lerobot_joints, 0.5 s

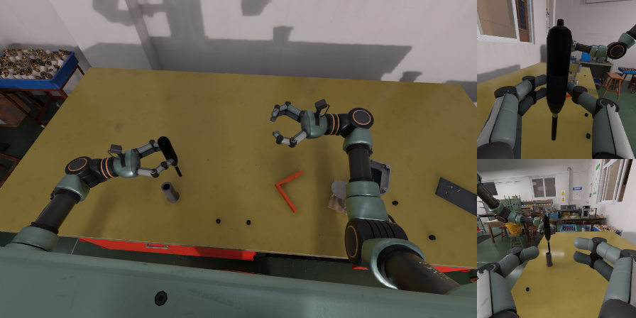R joints 26 6 73 96 -98 9, 531 -47 350, -11 99 0, 99 11 0, 48, tips 0 -33 129, 12 31 130, -12 32 131. L joints -8 39 87 134 -73 -11, 448 247 275, 32 -95 2, -95 -32 0, 26, tips 0 22 145, 12 -21 146, -12 -21 146. Torso joints 811. Base. Camera 123 8 799, 54 5 -84, 10 -100 0
{"right_j1.pos": 26.1, "right_j2.pos": 5.6, "right_j3.pos": 73.4, "right_j4.pos": 96.4, "right_j5.pos": -97.6, "right_j6.pos": 9.4, "right_grip.pos": 38, "right_thumb_x.pos": 0.0, "right_thumb_y.pos": -33.2, "right_thumb_z.pos": 129.4, "right_index_x.pos": 11.5, "right_index_y.pos": 31.3, "right_index_z.pos": 130.2, "right_middle_x.pos": -11.5, "right_middle_y.pos": 31.7, "right_middle_z.pos": 130.5, "left_j1.pos": -8.2, "left_j2.pos": 39.1, "left_j3.pos": 87.4, "left_j4.pos": 133.7, "left_j5.pos": -73.4, "left_j6.pos": -11.4, "left_grip.pos": 21, "left_thumb_x.pos": 0.0, "left_thumb_y.pos": 22.2, "left_thumb_z.pos": 145.3, "left_index_x.pos": 11.5, "left_index_y.pos": -21.0, "left_index_z.pos": 146.1, "left_middle_x.pos": -11.5, "left_middle_y.pos": -21.0, "left_middle_z.pos": 146.4, "t1.pos": 811.0, "forward.pos": 0.0, "left.pos": 0.0, "turn_left.pos": 0.0}

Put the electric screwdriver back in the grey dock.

{"right_j1.pos": 26.1, "right_j2.pos": 5.6, "right_j3.pos": 73.3, "right_j4.pos": 96.4, "right_j5.pos": -97.6, "right_j6.pos": 9.4, "right_grip.pos": 38, "right_thumb_x.pos": 0.0, "right_thumb_y.pos": -33.1, "right_thumb_z.pos": 129.4, "right_index_x.pos": 11.5, "right_index_y.pos": 31.5, "right_index_z.pos": 130.2, "right_middle_x.pos": -11.5, "right_middle_y.pos": 31.8, "right_middle_z.pos": 130.4, "left_j1.pos": -15.6, "left_j2.pos": 47.5, "left_j3.pos": 82.7, "left_j4.pos": 147.5, "left_j5.pos": -73.0, "left_j6.pos": -22.0, "left_grip.pos": 9, "left_thumb_x.pos": 0.0, "left_thumb_y.pos": -2.0, "left_thumb_z.pos": 135.3, "left_index_x.pos": 11.5, "left_index_y.pos": -2.8, "left_index_z.pos": 139.8, "left_middle_x.pos": -11.5, "left_middle_y.pos": -2.0, "left_middle_z.pos": 139.4, "t1.pos": 811.1, "forward.pos": 0.0, "left.pos": 0.0, "turn_left.pos": 0.0}
